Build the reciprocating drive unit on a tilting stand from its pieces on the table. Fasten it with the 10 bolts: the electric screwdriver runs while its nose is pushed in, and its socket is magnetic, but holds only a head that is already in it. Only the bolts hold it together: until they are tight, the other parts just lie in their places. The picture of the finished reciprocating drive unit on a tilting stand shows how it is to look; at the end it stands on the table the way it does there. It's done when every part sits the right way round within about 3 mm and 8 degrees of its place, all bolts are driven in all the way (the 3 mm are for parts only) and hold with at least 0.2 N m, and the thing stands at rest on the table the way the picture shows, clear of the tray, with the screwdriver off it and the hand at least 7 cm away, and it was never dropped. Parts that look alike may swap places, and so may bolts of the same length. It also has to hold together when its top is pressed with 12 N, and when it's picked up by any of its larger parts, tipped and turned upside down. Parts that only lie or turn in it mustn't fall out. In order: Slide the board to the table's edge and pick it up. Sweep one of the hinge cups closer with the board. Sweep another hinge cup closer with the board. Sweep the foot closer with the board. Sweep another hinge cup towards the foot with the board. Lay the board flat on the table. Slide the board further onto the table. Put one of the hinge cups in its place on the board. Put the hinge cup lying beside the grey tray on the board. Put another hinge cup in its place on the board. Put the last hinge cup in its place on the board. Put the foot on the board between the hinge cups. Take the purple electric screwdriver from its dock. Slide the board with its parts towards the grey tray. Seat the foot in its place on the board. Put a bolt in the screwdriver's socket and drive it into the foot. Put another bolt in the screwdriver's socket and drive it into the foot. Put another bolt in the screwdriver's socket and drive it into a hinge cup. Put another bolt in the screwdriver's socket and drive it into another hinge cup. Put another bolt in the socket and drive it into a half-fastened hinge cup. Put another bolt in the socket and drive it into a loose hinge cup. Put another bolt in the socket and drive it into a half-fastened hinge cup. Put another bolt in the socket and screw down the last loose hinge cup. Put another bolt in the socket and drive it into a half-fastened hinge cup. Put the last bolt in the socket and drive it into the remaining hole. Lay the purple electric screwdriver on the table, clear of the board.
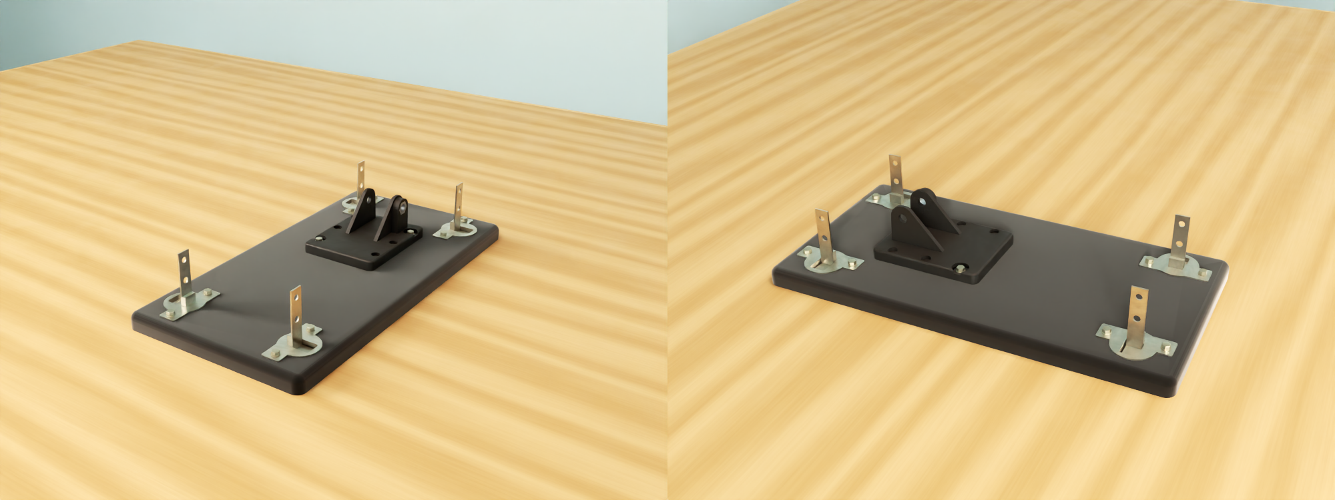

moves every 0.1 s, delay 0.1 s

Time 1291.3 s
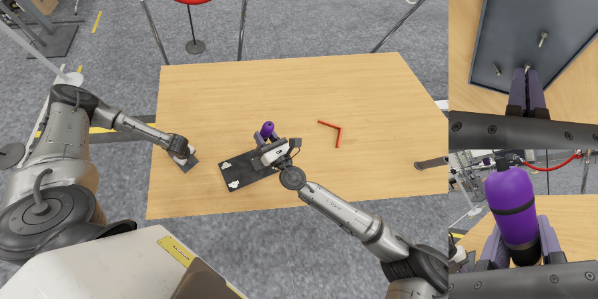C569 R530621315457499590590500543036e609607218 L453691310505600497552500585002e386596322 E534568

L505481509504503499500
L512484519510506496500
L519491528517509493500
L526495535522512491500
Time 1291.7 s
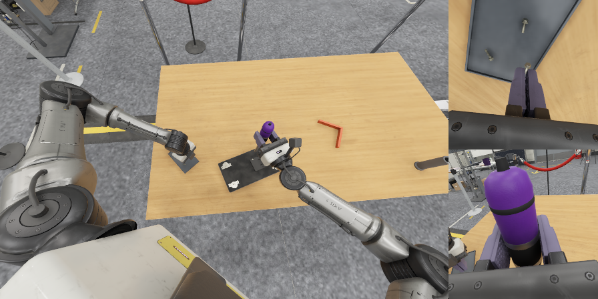C569 R530621315457499590590500543036e609607218 L456683316509599507557489581002e385593323 E534568

L532496539525515489500
L537494538526517488500
L540491534527519487500e513509504
L543488529528521487500
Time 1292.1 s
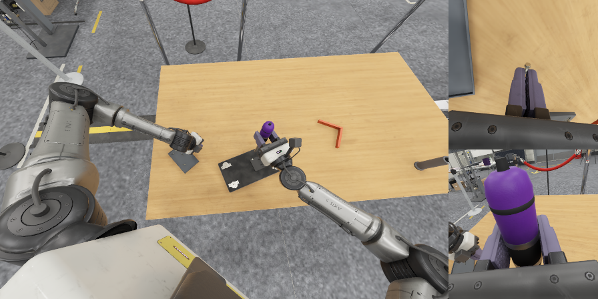C569 R530621315457499590590500543036e609607218 L468681330526590534568457560002e388596324 E534568

L544485523528523488500
L545482516528525488500
L545480510528526489500
L544481502528528490500
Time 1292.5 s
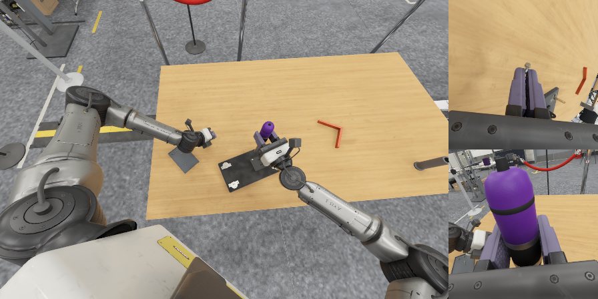C569 R530622315457499590590500543036e608607218 L489674341560560553569427505002e395603325 E534568

L543483494528529491500e513513501
L539485486527529493500
L535487480527529494500
L532492474527530496500
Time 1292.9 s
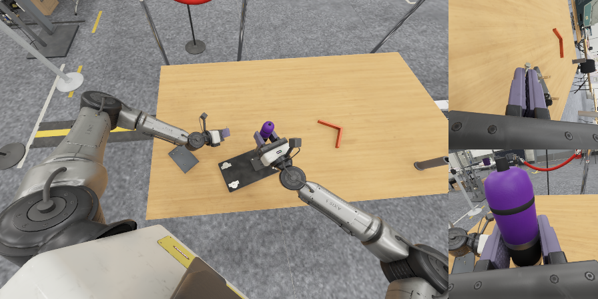C569 R530621315457499590590500543036e609607218 L505667339583535543553428455002e399607325 E534568

L528496471527530497500e515509502
L524502470527530498500
L521507470528529500500
L517511470528528501500e529494511
